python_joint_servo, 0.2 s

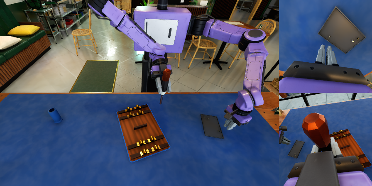R joints 122 12 53 120 17 72 -81, 515 30 231, 82 22 -53, 26 -97 0, 35. L joints 91 54 64 76 71 78 -69, 564 390 55, 1 5 -100, -93 -35 -3, 10. Torso joints 751. Base. Camera 989 -58 634, -74 -5 -68, -9 100 2
right.servo_j([2.126, 0.213, 0.929, 2.101, 0.297, 1.256, -1.407])
right.gripper.move(0.035)
left.servo_j([1.585, 0.937, 1.125, 1.333, 1.245, 1.370, -1.201])
left.gripper.move(0.010)
torso.move(0.751)
base.move(0.000, 0.000, 0.000)

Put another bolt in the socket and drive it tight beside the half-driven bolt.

right.servo_j([2.128, 0.214, 0.930, 2.104, 0.298, 1.258, -1.408])
right.gripper.move(0.026)
left.servo_j([1.577, 0.963, 1.147, 1.382, 1.226, 1.365, -0.832])
